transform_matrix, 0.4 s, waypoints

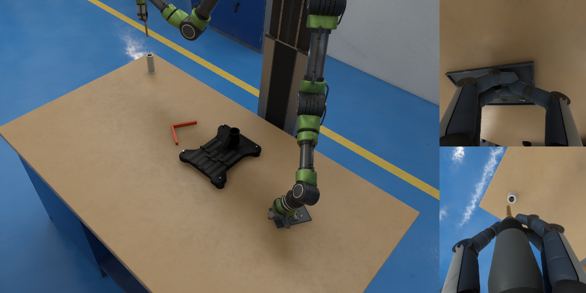R 172 -733 340, -1 0 -100, 77 64 0, 19, tips 0 -24 144, 12 13 146, -12 11 146. L 458 435 5, -20 -4 -98, 66 -74 -11, 0, tips 0 3 126, 12 -3 129, -12 -2 129. Base. Camera 1298 857 1330, -52 -48 -71, -69 72 2
right matrix: -0.642 0.767 -0.005 0.172 0.767 0.642 0.005 -0.733 0.007 -0.001 -1.000 0.340; gripper: 0.019; thumb: 0.000 -0.024 0.144; index: 0.012 0.013 0.146; middle: -0.012 0.011 0.146
left matrix: 0.723 0.660 -0.202 0.458 0.667 -0.744 -0.042 0.435 -0.178 -0.105 -0.978 0.005; gripper: 0.000; thumb: 0.000 0.003 0.126; index: 0.012 -0.003 0.129; middle: -0.012 -0.002 0.129
base: 0.000 0.000 0.000

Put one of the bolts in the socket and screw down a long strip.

right matrix: -0.642 0.767 -0.005 0.172 0.767 0.642 0.005 -0.733 0.007 -0.001 -1.000 0.342; gripper: 0.004; thumb: 0.000 -0.001 0.135; index: 0.012 -0.008 0.135; middle: -0.012 -0.005 0.138
left matrix: 0.723 0.660 -0.203 0.457 0.667 -0.744 -0.042 0.434 -0.178 -0.105 -0.978 0.014; thumb: 0.000 -0.004 0.123; index: 0.012 0.003 0.126; middle: -0.012 0.003 0.126
